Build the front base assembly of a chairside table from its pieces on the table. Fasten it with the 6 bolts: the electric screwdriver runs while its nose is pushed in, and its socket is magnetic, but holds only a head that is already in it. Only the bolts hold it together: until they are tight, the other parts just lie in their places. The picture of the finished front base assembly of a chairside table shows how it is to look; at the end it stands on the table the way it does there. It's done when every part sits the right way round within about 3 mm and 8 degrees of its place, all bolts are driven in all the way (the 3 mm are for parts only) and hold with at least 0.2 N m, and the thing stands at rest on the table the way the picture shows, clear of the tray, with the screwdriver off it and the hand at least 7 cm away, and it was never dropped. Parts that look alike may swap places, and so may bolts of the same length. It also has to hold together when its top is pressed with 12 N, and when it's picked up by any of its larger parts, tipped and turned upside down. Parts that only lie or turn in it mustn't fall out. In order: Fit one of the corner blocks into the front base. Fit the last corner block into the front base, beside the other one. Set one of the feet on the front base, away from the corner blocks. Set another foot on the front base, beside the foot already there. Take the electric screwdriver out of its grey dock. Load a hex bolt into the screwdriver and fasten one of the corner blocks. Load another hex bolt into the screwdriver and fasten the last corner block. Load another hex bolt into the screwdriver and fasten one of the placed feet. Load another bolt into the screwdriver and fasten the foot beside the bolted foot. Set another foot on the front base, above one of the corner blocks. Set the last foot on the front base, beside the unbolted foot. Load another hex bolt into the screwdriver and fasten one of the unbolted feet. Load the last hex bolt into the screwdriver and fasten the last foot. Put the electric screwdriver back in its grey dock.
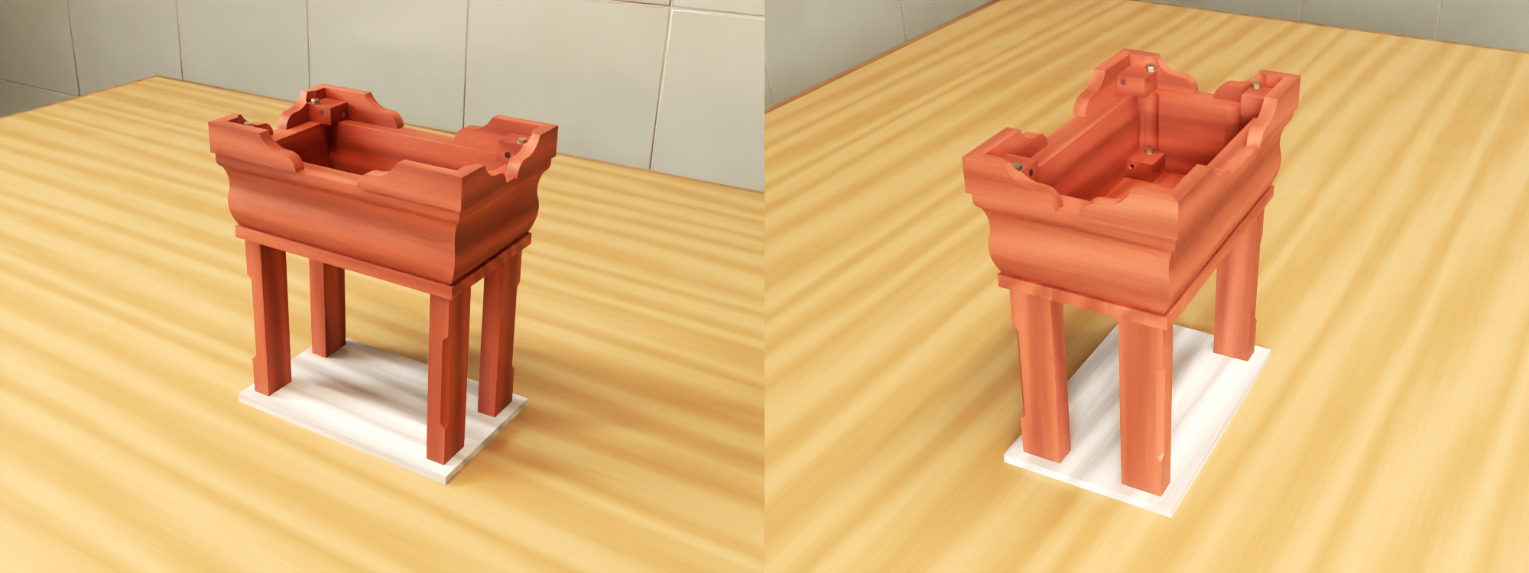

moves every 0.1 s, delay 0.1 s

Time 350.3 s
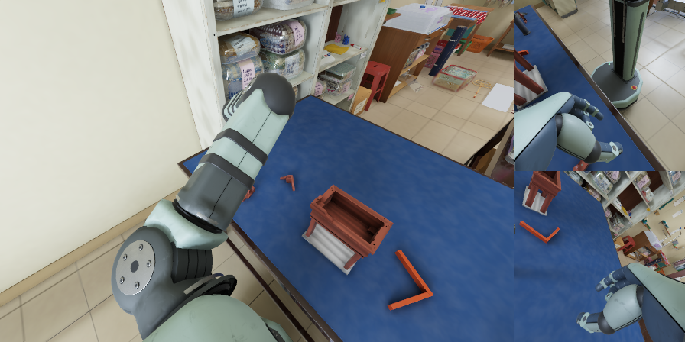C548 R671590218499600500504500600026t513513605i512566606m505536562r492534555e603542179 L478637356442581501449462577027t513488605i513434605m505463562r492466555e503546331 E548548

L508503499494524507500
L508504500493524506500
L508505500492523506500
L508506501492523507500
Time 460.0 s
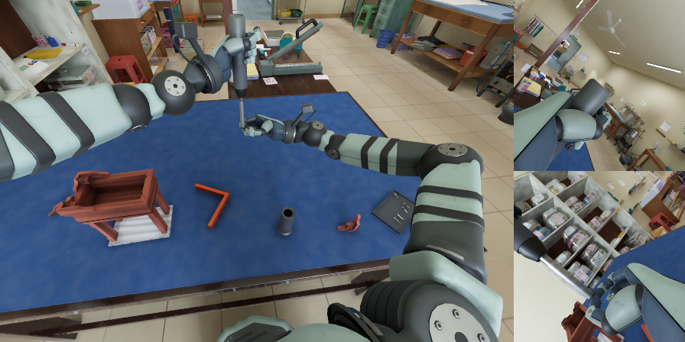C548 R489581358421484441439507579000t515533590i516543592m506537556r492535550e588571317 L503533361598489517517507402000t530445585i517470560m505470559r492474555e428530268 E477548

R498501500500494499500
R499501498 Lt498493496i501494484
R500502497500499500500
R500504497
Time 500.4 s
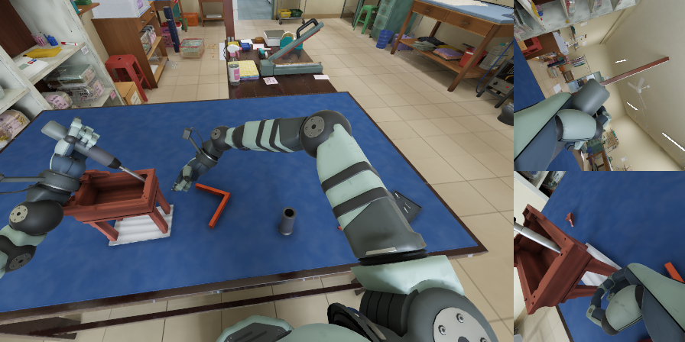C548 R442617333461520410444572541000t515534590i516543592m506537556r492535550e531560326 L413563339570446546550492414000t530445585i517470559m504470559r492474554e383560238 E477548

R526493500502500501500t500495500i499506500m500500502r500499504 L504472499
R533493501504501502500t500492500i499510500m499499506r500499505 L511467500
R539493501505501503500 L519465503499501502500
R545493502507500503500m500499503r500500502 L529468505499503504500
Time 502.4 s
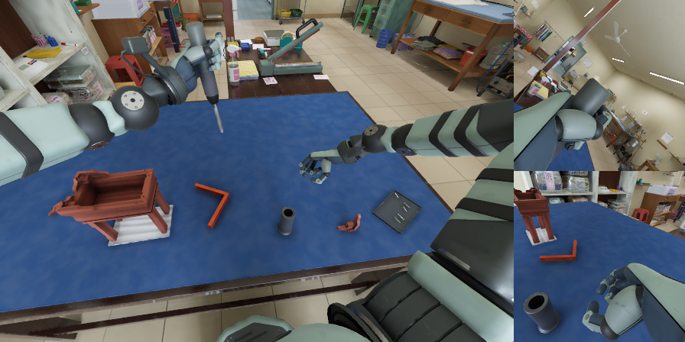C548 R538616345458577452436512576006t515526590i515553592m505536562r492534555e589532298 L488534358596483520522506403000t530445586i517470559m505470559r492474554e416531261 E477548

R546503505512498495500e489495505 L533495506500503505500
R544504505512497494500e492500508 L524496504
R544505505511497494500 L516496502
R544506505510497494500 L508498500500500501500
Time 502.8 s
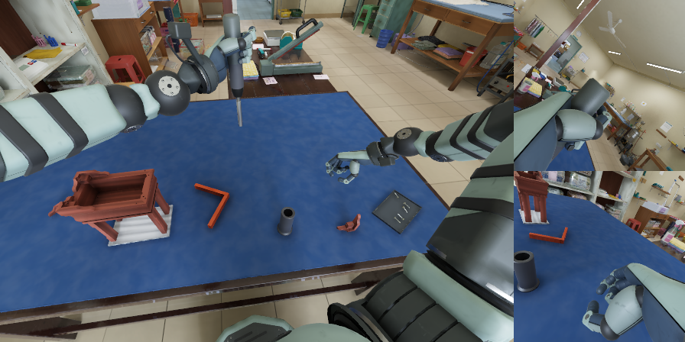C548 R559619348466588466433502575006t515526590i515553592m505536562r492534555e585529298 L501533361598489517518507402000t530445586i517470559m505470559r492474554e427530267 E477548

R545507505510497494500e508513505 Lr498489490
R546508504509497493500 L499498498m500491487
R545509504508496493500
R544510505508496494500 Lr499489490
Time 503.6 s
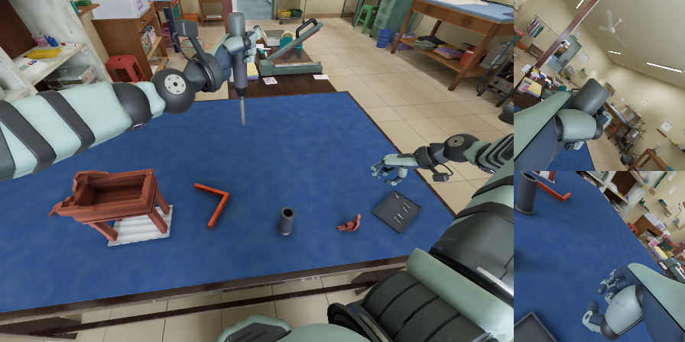C548 R600628355486598487425498566006t515526590i515553592m505536562r492534555e597544299 L503533361598489517518507402000t530445586i516470559m505470559r492474554e428530267 E477548

R540516505504496495500
R537518504503497496500
R532517502502498497500 Lr500489490
R523513500
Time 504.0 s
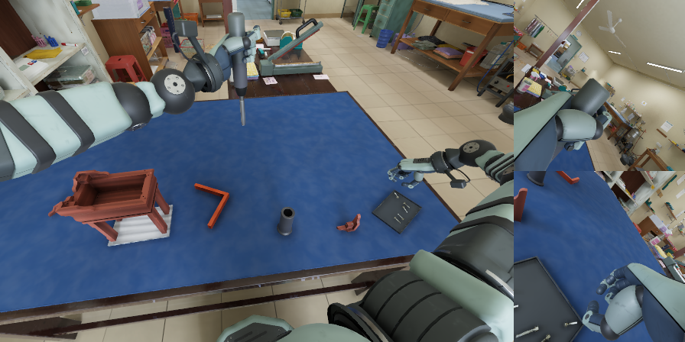C548 R618636358493599491422500562006t515526590i515553592m505536562r492534555e606560297 L503533361598489517518507402000t530445586i516470559m505470559r492474554e428530267 E477548

R514509500
R506504499 Lt498495497
R501500498
hold
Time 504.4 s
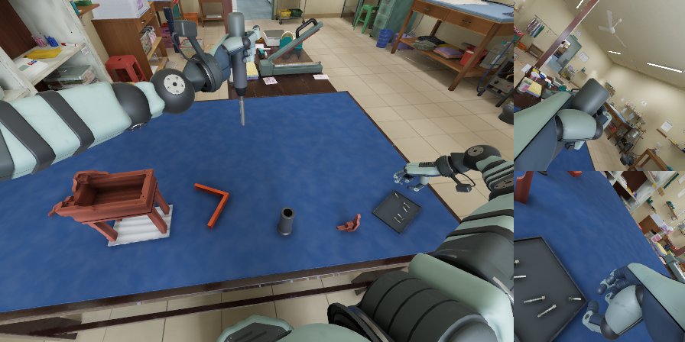C548 R624640359493599491421500562006t515526590i515553592m505536562r492534555e608570296 L502533361598489517518507402000t530445586i516470559m505470559r493474554e428530267 E477548

Lr499489490
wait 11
Lr498489490
Lm500492486
Li502493485
Lr499489490
hold
hold
hold
hold
Lt499495497
hold
hold
Lr500489490
hold
Rt500501500
R499500497500498500500
R500503496500496500500
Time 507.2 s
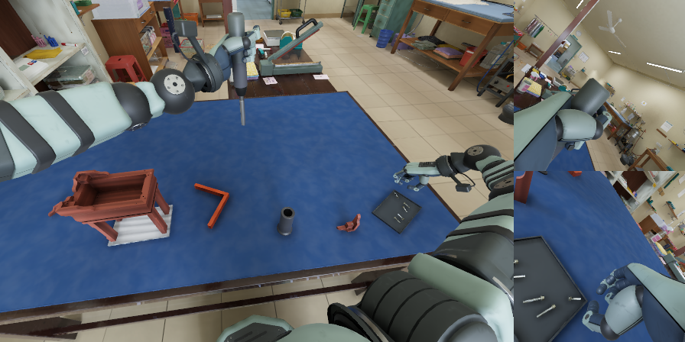C548 R624640359494599492421500562006t515526590i515553592m505536562r492534555e608570296 L502533361598489517518507402000t530445586i517470559m504470559r493474554e428530267 E477548

R500505494500495500500 Lr499489490
R500505493501493500500
R499505494501493500500
R499504494500494500500
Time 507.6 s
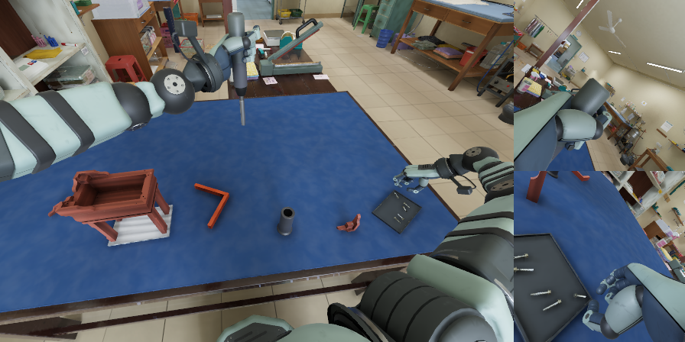C548 R624643358494599491417500555005t515527590i515553592m505536562r492534555e608573296 L502533361598489517518507402000t530445586i517470559m504470559r493474554e428530267 E477548

R499503494500494500500 Lm500491487
R499503494500495500500
R499504495500496500500
R499506496500497499500
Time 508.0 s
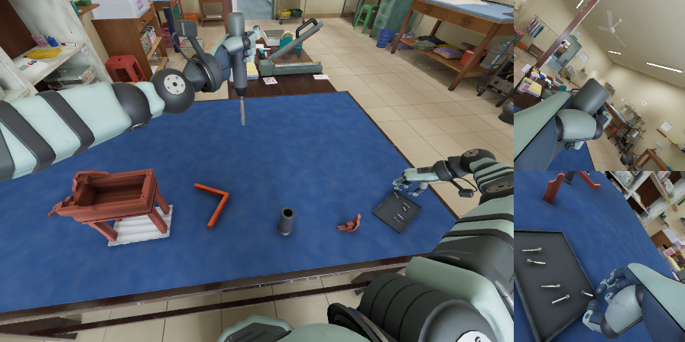C548 R624645356495599491412500548005t515527590i515553592m505536562r492534555e608575297 L502533361598489517518507402000t530445586i517470559m504470559r493474554e428530267 E477548

R498506496500498499500 Li501493486
R498505497
R498504498 Lr498489490
R499503497
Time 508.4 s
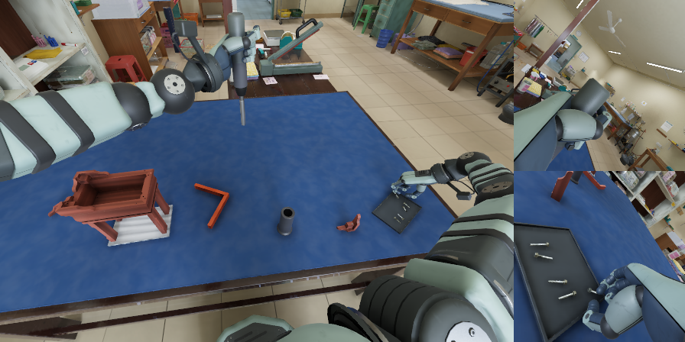C548 R624649356496599491411500545005t515527590i515553592m505536562r492534555e608576298 L502533361598489517518507402000t530445586i517470559m504470559r493474554e428530267 E477548

hold
R498498496 Lr499489490
R498498495
R498499495
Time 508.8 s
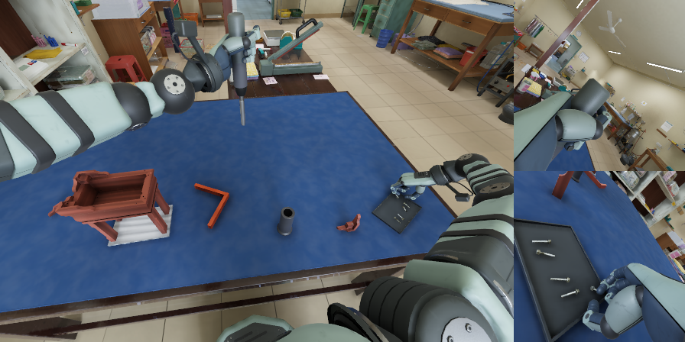C548 R625650355496599491411500545005t515527590i515553592m505536562r492534555e608577297 L502533361598489517518507402000t530445586i516470559m504470559r492474554e428530267 E477548

R498499495
R498498495
R498498495
R498499495
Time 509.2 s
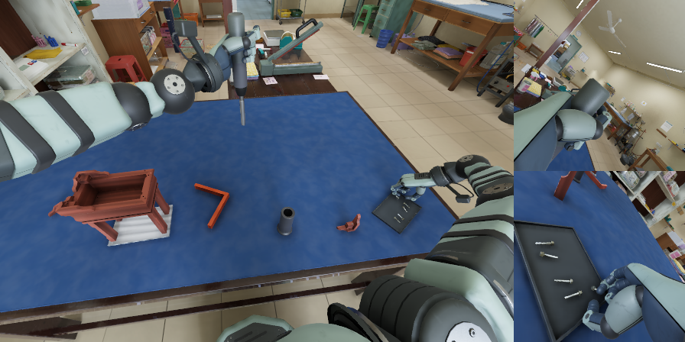C548 R625650354496599491411500545005t515527590i515552591m505536562r492534555e608576297 L502533361598489517518507402000t530445586i516470559m504470559r492474554e428530267 E477548

R498499495
R498500495 Lr500489490
R498501495
R498502495i499500501
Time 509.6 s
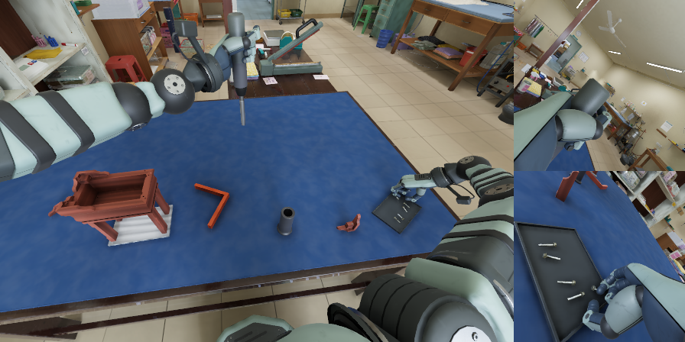C548 R624650354496599491411500545005t515527590i515552591m505536562r492534555e609576296 L503533361598489517518507402000t530445586i516470559m504470559r492474554e428530268 E477548

R499502494
R499502494i499501502 Lm501491487
R499503494 Lr499489490
R499502494i499502503
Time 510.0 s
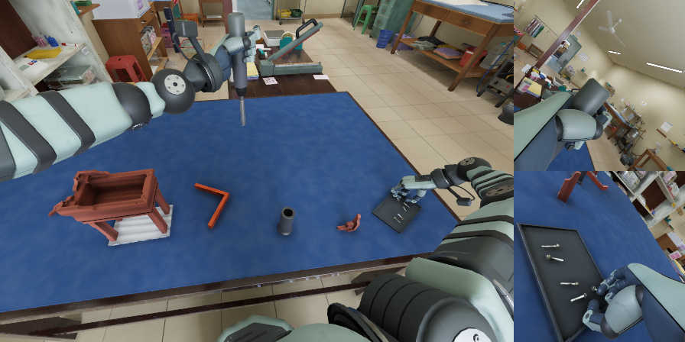C548 R624650353496600491411500545004t515527590i515551590m505536562r492534555e609576296 L503533361598489517518507402000t530445586i516470559m505470559r493474554e428530268 E477548

R499499495 Lt498495498
R499496496
R498491499
R496486502i499502501
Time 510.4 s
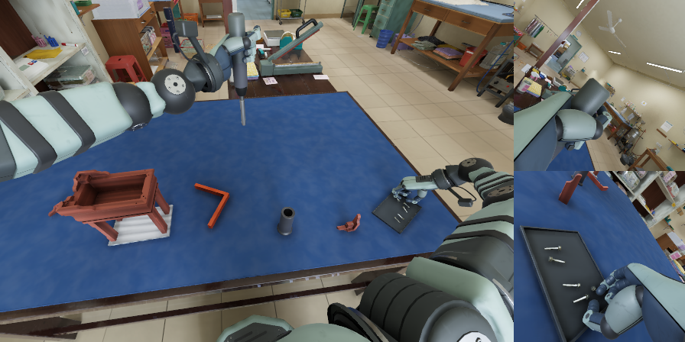C548 R624650352496599491411500545005t515527590i515552592m505536562r492534555e609576295 L503533362598489517518507402000t530445586i516470559m505470559r493474554e428530268 E477548

R493482505i500500499 Lm500491487
R492481508 Lt498495496
R492483508
R493486506
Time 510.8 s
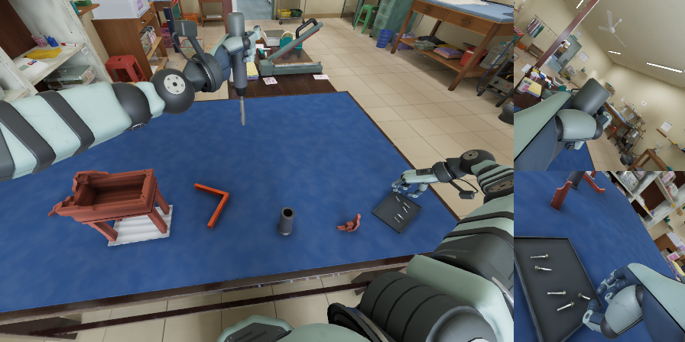C548 R622643355496599491411500545005t515527590i515553592m505536562r492534555e608573297 L502533361598489517518507402000t530445586i516470559m505470559r493474554e428530267 E477548

R496491502
Lr498489490
hold
hold
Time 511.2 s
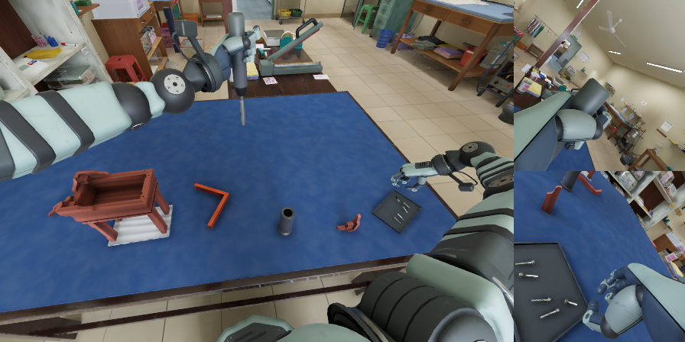C548 R621640357496599491411500545005t515527590i515553592m505536562r492534555e607571297 L503533361598489517518507402000t530445585i516470559m505470559r492474554e428530267 E477548

hold
Lr499489490
Li502493485m500491487
hold
hold
hold
hold
Lr500489490
hold
hold
hold
Lt499496497
Lr499489490
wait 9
Lr498489490
hold
R498499497
R498503495
R498507493 Li501493486r499489490
R498509492 Lt498495498
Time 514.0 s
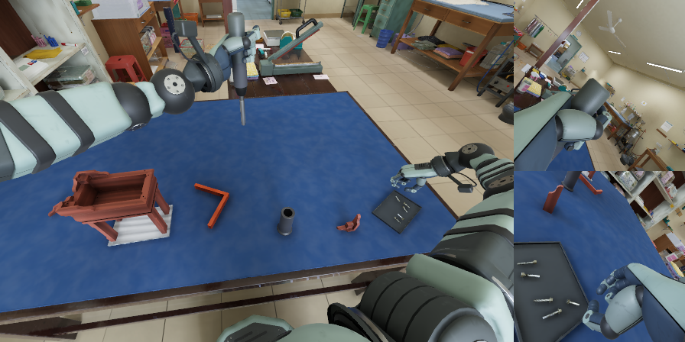C548 R620641356496599491411500545005t515527590i515553592m505536562r492534555e608571297 L503533361598489517518507402000t530445585i517470559m505470559r492474554e428530267 E477548

R498510492 Lm500492486
R498510492
R498509493500501500500
R498508495
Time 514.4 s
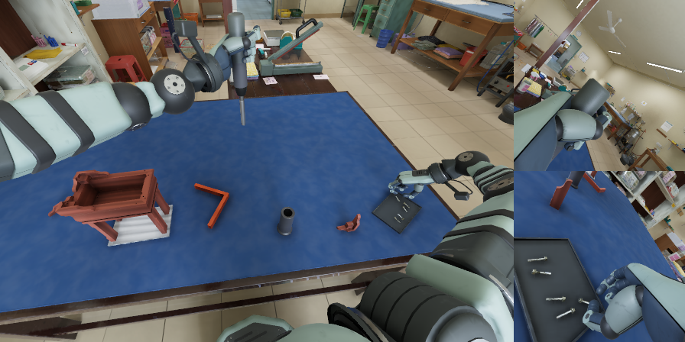C548 R620646354496599491411500545005t515527590i515553592m505536562r492534555e608572297 L502533361598489517518507402000t530445586i516470559m504470559r492474554e428530267 E477548

R498506496
R499505497 Lr500489490
R499504498
R499503498
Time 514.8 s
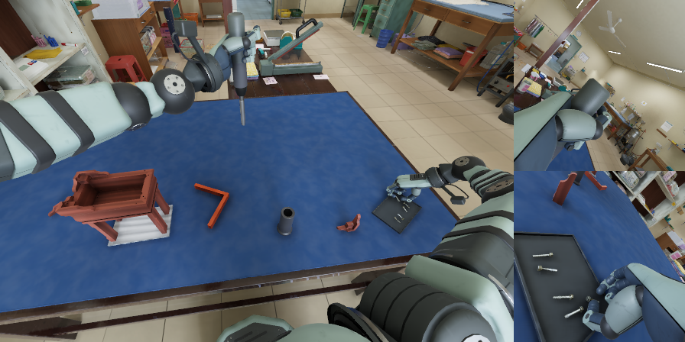C548 R620650353496599490411500545005t515527590i515553592m505536562r492534555e608573297 L502533361598489517518507402000t530445586i516470559m504470559r492474554e428530267 E477548

R499502498
R499501497500500500500
Rt500502500i500498500 Lt499495496
Rt500504500i501495500 Lr499489490
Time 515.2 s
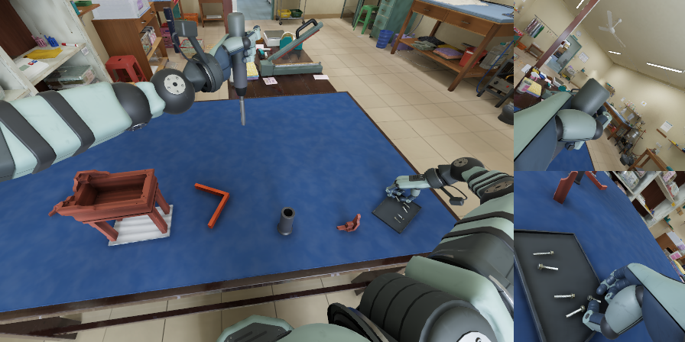C548 R620651354495599491411500545005t515527590i515552591m505536562r492534555e608574297 L503533361598489517518507402000t530445586i516470559m504470559r493474554e428530268 E477548

hold
Rt500503500
Rt499503500i500495500
Ri500495500
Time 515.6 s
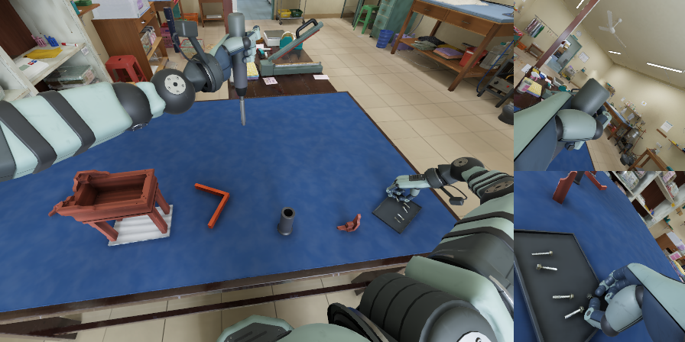C548 R620651354495599491411500545000t515531590i516549592m505536562r492534555e609574297 L503533362598489517518507402000t530445585i516470559m504470559r493474554e428530268 E477548

Rt500503500
R500501497t501503500i501495499
Rt500499500i500499500
Rt501502499i501497499m500500499r500500499 Lt499496498
